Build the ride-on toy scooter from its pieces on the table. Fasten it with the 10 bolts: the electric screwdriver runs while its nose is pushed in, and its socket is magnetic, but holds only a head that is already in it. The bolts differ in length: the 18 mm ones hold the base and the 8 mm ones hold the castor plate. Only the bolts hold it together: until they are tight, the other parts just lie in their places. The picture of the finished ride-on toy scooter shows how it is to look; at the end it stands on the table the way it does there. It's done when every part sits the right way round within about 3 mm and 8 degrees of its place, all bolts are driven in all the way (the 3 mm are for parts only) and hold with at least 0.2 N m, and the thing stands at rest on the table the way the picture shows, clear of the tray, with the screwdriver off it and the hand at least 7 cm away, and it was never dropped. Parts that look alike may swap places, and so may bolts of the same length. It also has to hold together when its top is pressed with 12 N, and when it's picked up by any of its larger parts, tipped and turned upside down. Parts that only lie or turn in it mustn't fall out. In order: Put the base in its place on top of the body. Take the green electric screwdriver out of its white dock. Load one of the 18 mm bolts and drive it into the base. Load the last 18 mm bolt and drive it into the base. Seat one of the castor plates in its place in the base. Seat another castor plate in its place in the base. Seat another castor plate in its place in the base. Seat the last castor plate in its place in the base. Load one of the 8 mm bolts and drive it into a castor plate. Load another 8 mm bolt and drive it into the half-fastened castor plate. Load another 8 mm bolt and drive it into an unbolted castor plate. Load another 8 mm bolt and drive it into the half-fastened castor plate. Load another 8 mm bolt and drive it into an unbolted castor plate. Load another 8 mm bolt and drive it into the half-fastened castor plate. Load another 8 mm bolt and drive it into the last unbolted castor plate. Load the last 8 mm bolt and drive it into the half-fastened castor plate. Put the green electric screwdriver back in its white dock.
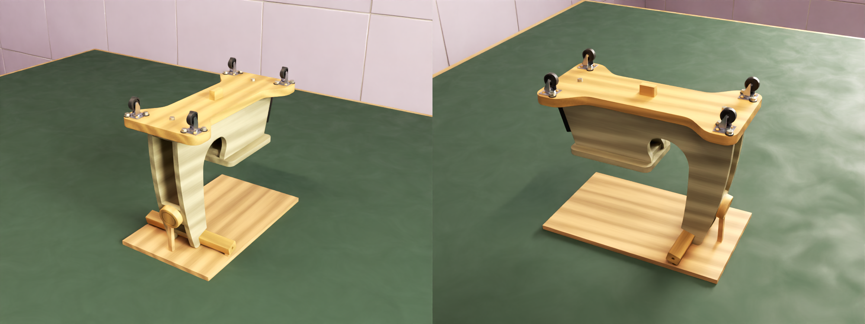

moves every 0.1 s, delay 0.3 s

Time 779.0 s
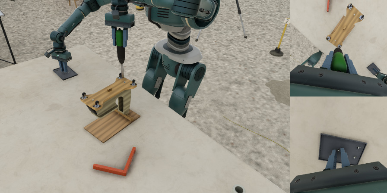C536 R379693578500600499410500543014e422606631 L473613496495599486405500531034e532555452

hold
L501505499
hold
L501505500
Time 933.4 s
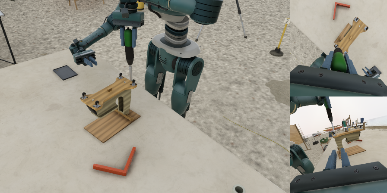C536 R435656535561499421421501439015e455633626 L483607482496599486405501531034e546556444

L501504500
L500505500
L500505501
L500504501
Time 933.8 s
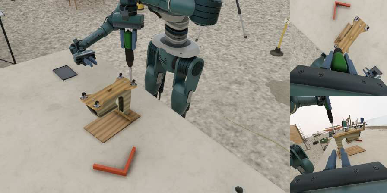C536 R435656535561499421421501439015e455633626 L483609481496599486405501531034e546558443

L500504500
L500505500
L501504500
L500499500
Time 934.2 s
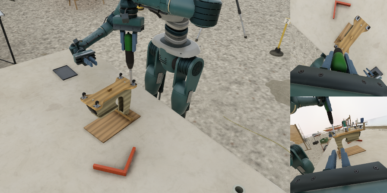C536 R435656535561499421421500439015e455633626 L483612482496599486405501531034e546559443

L500498500
hold
hold
hold
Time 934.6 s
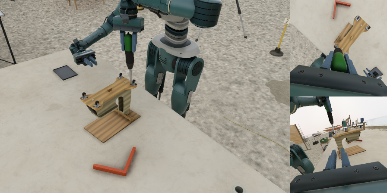C536 R435656535561499421421501439015e455633626 L482612482496599486405501531034e546559443

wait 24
L500501500
L500504500
L500506500
hold
L501504500
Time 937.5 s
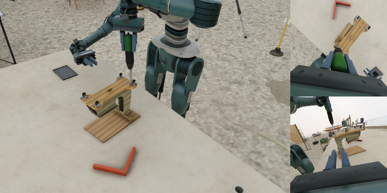C536 R435656535561499421421500439015e455633626 L483612482496599486405501531034e546559443

L501504500
hold
L500504500
L500505500
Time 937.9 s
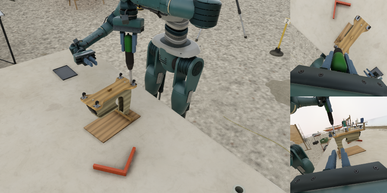C536 R435656535561499421421500439015e455633626 L483612482496599486405501531034e546560443

hold
hold
hold
hold
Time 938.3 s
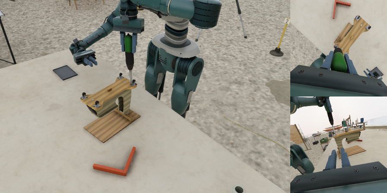C536 R435656535561499421421500439015e455633626 L483613482496599486405501531034e546560443

L500505499
hold
hold
L501504500
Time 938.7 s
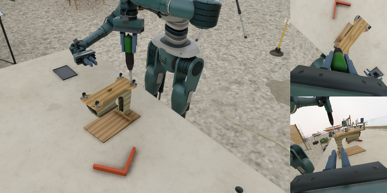C536 R435656535561499421421500439015e455633626 L483613482496599486405501531034e546560443

hold
L500505500
hold
hold
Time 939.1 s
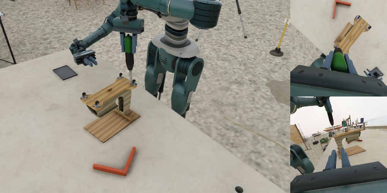C536 R435656535561499421421500439015e455633626 L483613482496599486405501531034e546560443

hold
hold
hold
hold
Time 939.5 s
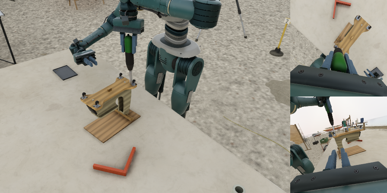C536 R435656535561499421421500439015e455633626 L482613482496599486405501531034e546560443

L501505500
hold
hold
hold
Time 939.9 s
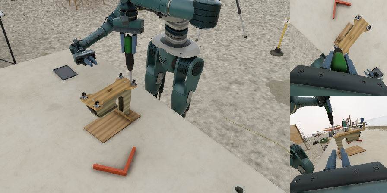C536 R435656535561499421421500439015e455633626 L482613482496599486405501531034e546560443

hold
hold
Le497541500
Re500500500
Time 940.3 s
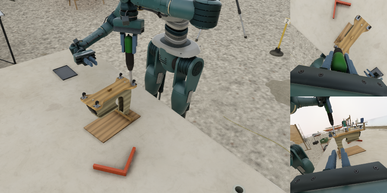C536 R435656535561499421421500439015e455633626 L483613482496599486405501531034e546560443

Le500518500
L500505499
L500504500
L500500500
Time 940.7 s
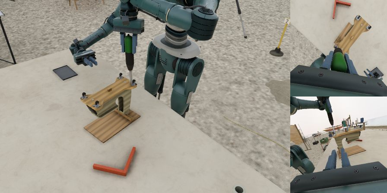C536 R435655535561499421421500439015e455634626 L483613482496599486405501531034e545569443

L501498501e500492500
Re500502501 L501498504497500500500
L500500508494500499500e488488503
L499501511492500498500e481483505
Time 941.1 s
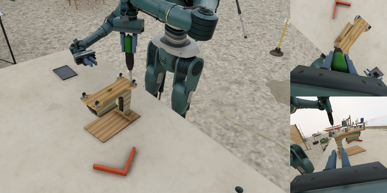C536 R435656535561499421421501439015e455633625 L483613482496599486405501531034e545569443

L499501513491500498500e478479507
L499502514490500498500e474479509
Re500500500 L498503514490500497500e472479512
L497504514490500497500e471478515
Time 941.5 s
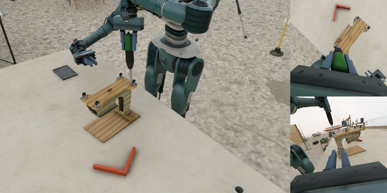C536 R435656535561499421421500439015e455633626 L482613486497597475405505530034e538562445

L497504514490500497500e472480517
Re500499500 L498504513491500498500e474483517
L498504511493500498500e477487516
L499503509494500499500e481489514
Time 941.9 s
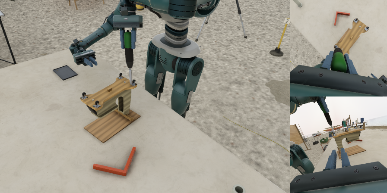C536 R435656535562499421421500438015e455633626 L481614491499593462405511529034e529555450

L500503507495500499500e486491512
L500501504e492490508
L500498502e498489505
L500495502e500488504
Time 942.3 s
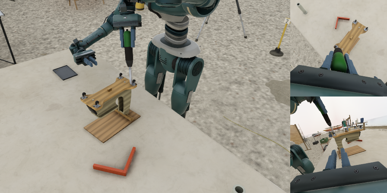C536 R435656535561499421421500439015e455633626 L481615496500587451405516528034e517547458

L500492503
Le500492504
hold
hold
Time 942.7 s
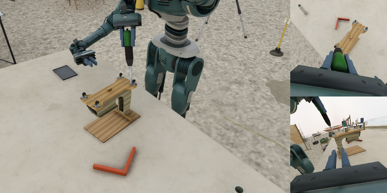C536 R435656535561499421421501438015e455633626 L481614496501587451405517528034e517544460

hold
hold
hold
hold
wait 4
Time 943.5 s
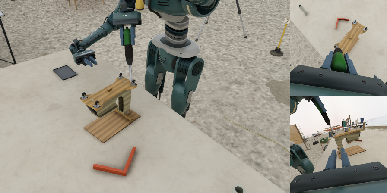C536 R435656535561499421421500439015e455633626 L481613497501587451405517528034e517542461

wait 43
R499500501 L500498500
R496499503502500502500 L500495497502500500500
R490498506505500505503 L501491492505500501500
R478503512509500511500 L502485485510500502500
R467509518514499516495 L502478481514500502500
R460512525517499520500 L502466483514500502500
R456514531519499522500 L501456488512500502500
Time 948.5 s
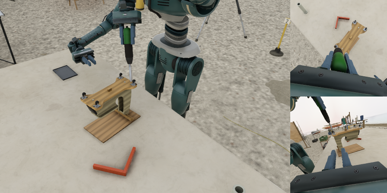C536 R432656537561506421421500438018e453632627 L481611495500590456405514529034e521542458

R455515534520498523500 L501451496509500502500
R454515535521497522500 L502452499507500501500
R454513535521497522500 L502461493507500501500e518490500
R453511536521497522500 L503472485507500501500
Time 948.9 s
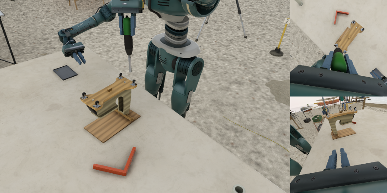C536 R415661549555543429423493436013e443623633 L481596489498597475405506530034e537541450

R454511535521496521503 L503485484505500501500
R453512534521495521500 L502494488
R452511534521495521497 L501499494
R452508534522496520500
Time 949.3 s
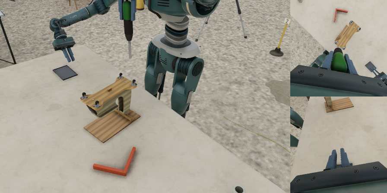C536 R396666564539578451429491430013e435613636 L483581485497599485405501531034e545537449

R456506531521496519500
R463504525519496517500
R474503518514497512500 L500499500501500500500
R484502511508498507500
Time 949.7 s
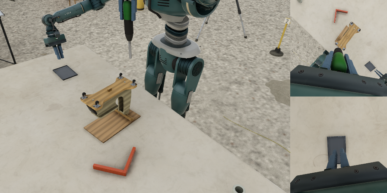C536 R376670579516597481436496423011e428605632 L483580482496599486405501531034e548538448

R492501505504499503500 L500499500
hold
hold
hold
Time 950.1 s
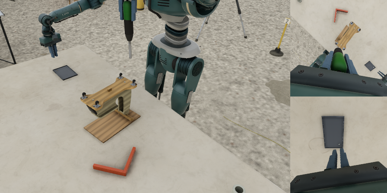C536 R366671587502600499439501420011e426603629 L483580482496599487405501531034e548538448

hold
R500501500
R500505500e502507500 L500504500
R501513500e502515500 L500512500
R501521500e501522501 L500520500e500520500
R500525500e500526501 L500524500e500525500
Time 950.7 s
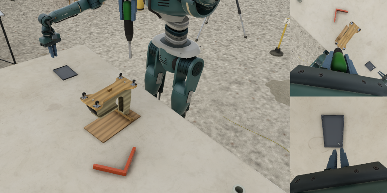C536 R366672587502600500440501420011e426602628 L483580482496599487405501531034e548538448

R500527500e500528501 L500526501e500527501
R500525500e499526501 L500523501e500525501
R499520500e499521502 L500518500e501520502
R499511500 L500510500
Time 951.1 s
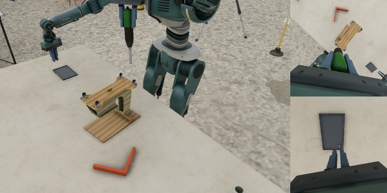C536 R366680586502600500440501420011e426611628 L483589482496599487405501531034e548546448

hold
hold
hold
hold
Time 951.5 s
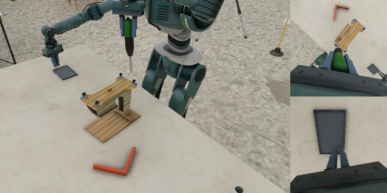C536 R366688586502600500440501420011e426619628 L483597482497599487405501531034e548555448

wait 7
R501502500
R501505501500500501500
R501509501
R500511501500500501500
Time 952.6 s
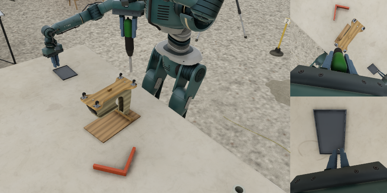C536 R366688586502600500440501420011e426619627 L483597482496599487405501531034e548554448

R500509500
hold
hold
hold
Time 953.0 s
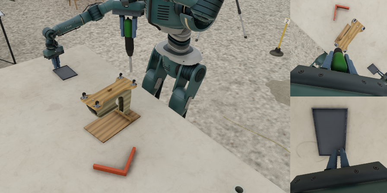C536 R366691587501600500440501420011e427620627 L483597482496599487405501531034e548554448

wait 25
R500502500
R500504501
R500506501
R499506500
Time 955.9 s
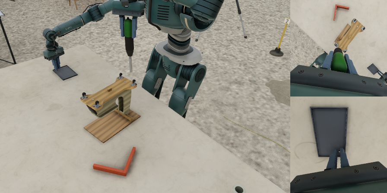C536 R366692587501600500440500420011e427621627 L483597482496599487405501531034e548554448

R499506499
R500505499
R501506500
R501506500
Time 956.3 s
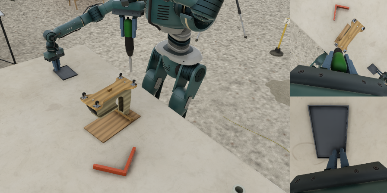C536 R366695587501600500440500420011e427621626 L483597482496599487405501531034e548554448

R500500500
hold
hold
hold
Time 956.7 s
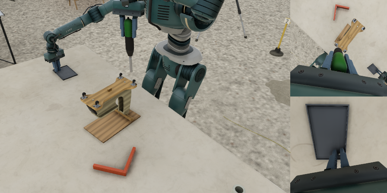C536 R366696587500600500440500420011e427622625 L483597482496599487405501531034e548554448

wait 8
R500500500500500500489
hold
hold
hold
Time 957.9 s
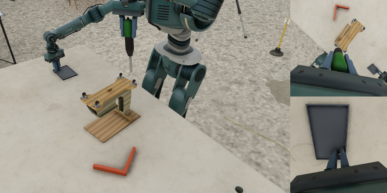C536 R366696587501600500440500420011e427622625 L483597482496599487405501531034e548554448

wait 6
R500498500
R501494500
R504493500
R509497498
R510502498
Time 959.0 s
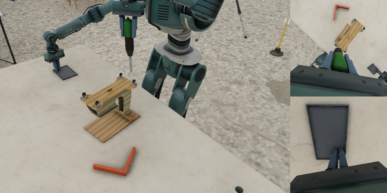C536 R366696586501600500440500420006e427622625 L483597482496599487405501531034e548554448

R507506499
R502505501
hold
R500501500500500500515
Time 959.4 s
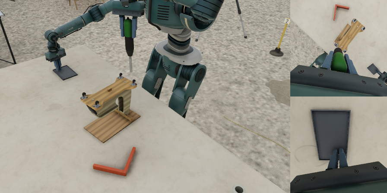C536 R369695586500600500440500420006e428622628 L483597482496599487405501531034e548554448

R500500500500500500505
hold
hold
R499500501
